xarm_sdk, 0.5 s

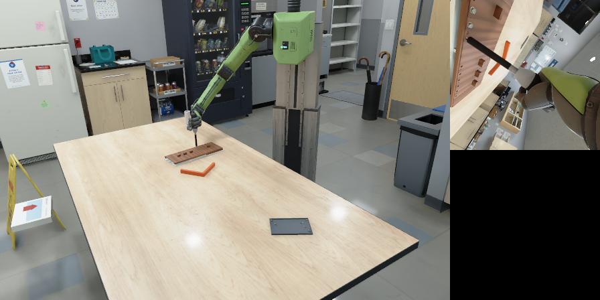R 327 -509 162, 95 -31 -5, 31 95 -2, 0, tips 35 64 102, 20 38 68, 5 37 67, -9 34 61. Base. Camera 1853 431 778, -83 -39 -40, -41 91 -4
arm.set_servo_cartesian([326.6, -508.5, 162.0, -155.8, 87.2, -173.7])
arm.set_gripper_position(0)
arm.move_thumb(34.8, 64.3, 102.2)
arm.move_index(20.0, 37.8, 67.8)
arm.move_middle(5.2, 37.0, 67.2)
arm.move_ring(-9.4, 34.1, 61.0)
base.move(0.0, 0.0, 0.0)

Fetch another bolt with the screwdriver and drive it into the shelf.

arm.set_servo_cartesian([326.7, -509.7, 157.3, -148.8, 87.3, -167.6])
arm.move_thumb(34.7, 65.2, 101.5)
arm.move_index(20.1, 43.8, 57.8)
arm.move_middle(4.9, 46.0, 57.2)
arm.move_ring(-10.2, 43.1, 53.1)
